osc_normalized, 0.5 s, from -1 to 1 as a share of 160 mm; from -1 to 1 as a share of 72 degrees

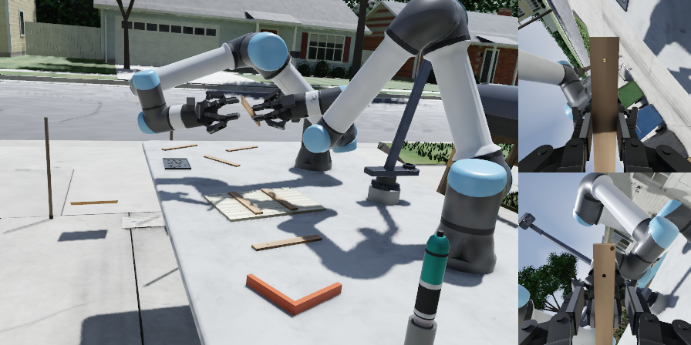R 501 -110 269, -84 47 26, 5 55 -84, 42. L 410 -119 258, 84 -48 -26, 5 55 -84, 23. Camera 846 1185 443, -31 -91 -26, -95 31 7

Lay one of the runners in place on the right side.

[0.008, -0.595, -0.185, 0.038, -0.326, 0.086, -0.41, -0.225, 0.132, -0.002, -0.011, 0.079, 0.014, 0.46]
